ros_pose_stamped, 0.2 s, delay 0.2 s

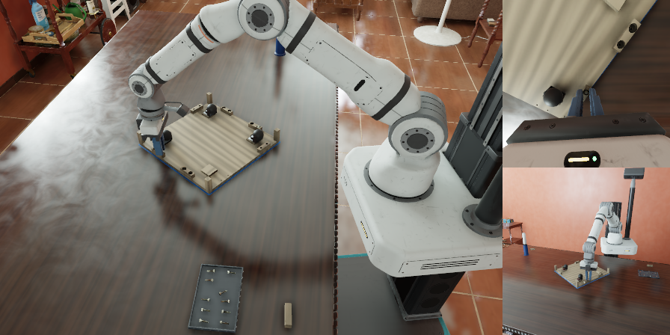R 659 -247 37, 0 0 -100, 17 99 0, 12. Base. Camera 486 645 776, -7 -73 -68, -99 10 0
pose: {position: {x: 0.6591, y: -0.2467, z: 0.0374}, orientation: {x: 0.084, y: 0.996, z: -0.001, w: 0.001}}
gripper: {position: 0.0121}
base: {forward: 0.0000, left: 0.0000, turn_left: 0.000}

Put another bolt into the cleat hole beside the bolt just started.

pose: {position: {x: 0.6587, y: -0.2466, z: 0.0428}, orientation: {x: 0.084, y: 0.996, z: -0.001, w: 0.001}}
gripper: {position: 0.0132}
